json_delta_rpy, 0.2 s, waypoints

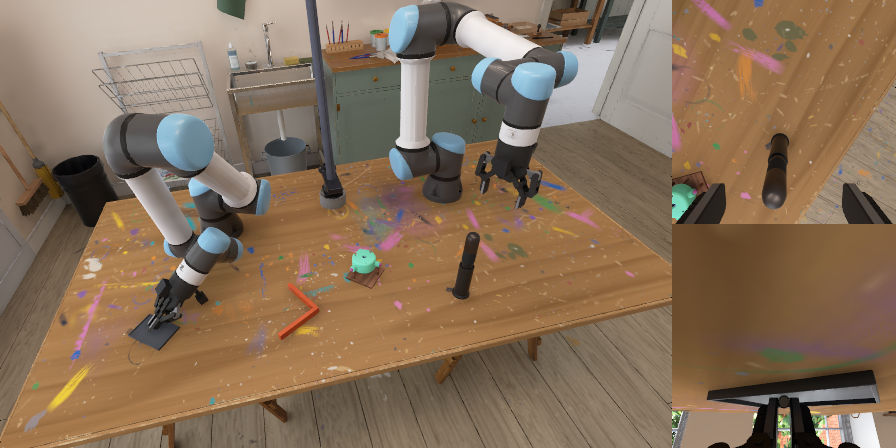R 438 -584 27, 31 -72 -62, 92 40 0, 8. L 520 324 313, -2 0 -100, 87 50 -1, 82. Camera 1172 -193 853, -77 13 -63, 21 98 -6

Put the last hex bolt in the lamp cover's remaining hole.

{"right": {"position": {"x": 0.0, "y": 0.0, "z": 2.0}, "grip": 0.07}, "left": {"position": {"x": 0.0, "y": 0.0, "z": 0.1}, "rotation": {"roll": 0.0, "pitch": 0.0, "yaw": 0.1}}}
